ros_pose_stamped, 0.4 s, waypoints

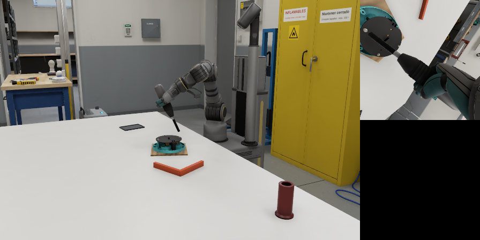R 488 246 192, 32 -82 -47, 82 49 -30, 0, tips 14 38 101, 17 42 103, 4 31 101. Base. Camera 971 1521 448, -41 -88 -23, -91 42 -1
pose: {position: {x: 0.4876, y: 0.2465, z: 0.1916}, orientation: {x: 0.357, y: 0.779, z: -0.359, w: 0.370}}
gripper: {position: 0.0000}
thumb: {thumb_x: 0.0136, thumb_y: 0.0380, thumb_z: 0.1014}
index: {index_x: 0.0173, index_y: 0.0423, index_z: 0.1029}
middle: {middle_x: 0.0042, middle_y: 0.0314, middle_z: 0.1010}
base: {forward: 0.0000, left: 0.0000, turn_left: 0.000}

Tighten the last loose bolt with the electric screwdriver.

pose: {position: {x: 0.5034, y: 0.2530, z: 0.2056}, orientation: {x: 0.379, y: 0.742, z: -0.340, w: 0.436}}
thumb: {thumb_x: 0.0207, thumb_y: 0.0655, thumb_z: 0.0851}
index: {index_x: 0.0164, index_y: 0.0153, index_z: 0.0838}
middle: {middle_x: 0.0042, middle_y: 0.0328, middle_z: 0.1026}
base: {forward: 0.0002, left: -0.0002, turn_left: 0.000}
